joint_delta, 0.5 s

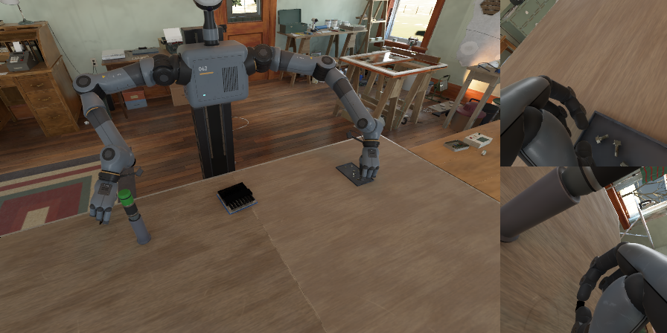R joints -21 85 -17 111 11 -46 63, 464 -545 76, -1 -42 -91, 98 -20 8, 1, tips 17 33 108, 25 55 110, 6 45 64, -14 42 56. L joints 45 76 -69 70 123 -33 -48, 595 480 24, 0 -1 -100, -87 49 0, 5, tips 17 -31 108, 25 -61 109, 6 -44 75, -13 -40 67. Torso joints 649. Base. Camera 1181 -288 722, -74 30 -60, 38 92 -2

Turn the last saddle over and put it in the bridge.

R449471569611580379632499t502505498i500495497m500500500r500500500 L501503499504499500502499t500500500i500500500m500500500r500500500 T498 B500500500
